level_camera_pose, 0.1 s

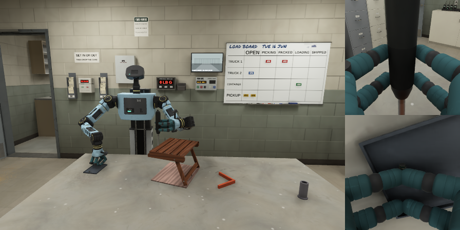R -529 630 1388, 0 100 0, -47 0 -88, 0, tips 19 -5 108, 19 5 108, -19 6 109, -19 -6 108. L -80 277 1159, -85 0 -52, -52 0 85, 21, tips 19 19 130, 19 -19 130, -19 -19 130, -19 19 130. Base. Camera 625, 0 18 98, 100 0 0
R368657597500600500453500412000t500500500i500500500m500500500r500500500 L480569540415500448448500585021t500500500i500500500m500500500r500500500 B500500500

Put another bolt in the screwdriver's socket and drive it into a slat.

R367656597t500501499i500497499m500496498r500504498 L480569540415500448448500585006t500478491i499534481m499535480r499464478
